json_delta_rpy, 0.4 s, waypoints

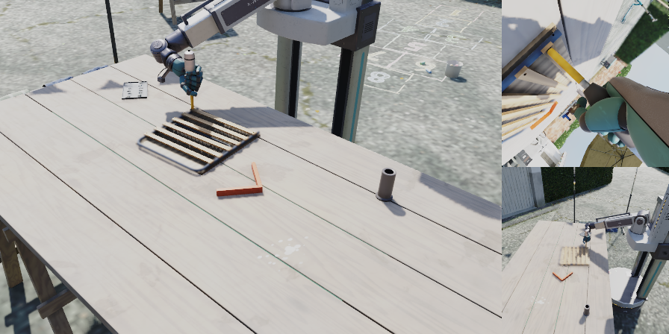R 585 12 124, 64 76 -13, -76 60 -26, 0, tips 36 65 102, 19 31 74, 6 29 74, -8 25 70, -21 27 71. Base. Camera 1573 1208 853, -61 -56 -56, -68 73 1

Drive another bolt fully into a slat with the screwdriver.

{"arm": {"position": {"x": 0.0, "y": 0.0, "z": -2.0}, "rotation": {"roll": 0.3, "pitch": -0.2, "yaw": 0.0}, "thumb": {"thumb_x": -2.1, "thumb_y": 4.3, "thumb_z": -2.4}, "index": {"index_x": 0.9, "index_y": 0.1, "index_z": -10.1}, "middle": {"middle_x": -0.3, "middle_y": 0.8, "middle_z": -3.0}, "ring": {"ring_x": 0.1, "ring_y": 2.0, "ring_z": -18.0}, "little": {"little_x": 5.0, "little_y": 0.0, "little_z": -23.0}}, "base": {"forward": 0.0, "left": 0.5, "turn_left": 0.0}}
